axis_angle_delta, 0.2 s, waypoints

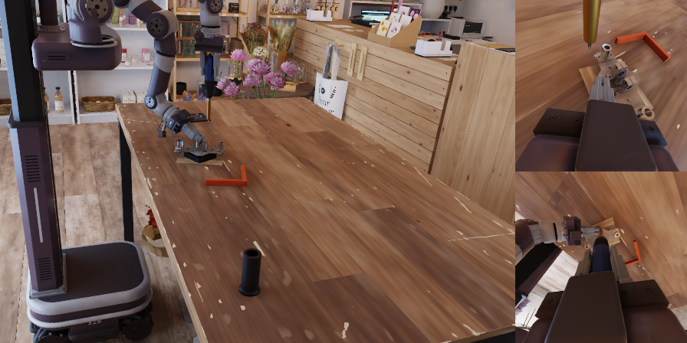R 435 -115 1057, 2 3 -100, 87 -50 0, 34. L 407 -117 815, 59 -65 -48, -74 -67 0, 3. Base. Camera -26 -1707 1426, 35 84 -40, 93 -36 7

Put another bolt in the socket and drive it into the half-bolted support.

right position: -3.4 -2.1 -1.9; rotation: -0.51 0.86 0.00 0.7; gripper: 2.4
left position: 0.0 0.0 -0.5; rotation: 0.92 -0.37 0.12 0.2; gripper: 0.7
base: 0.0 0.0 0.0
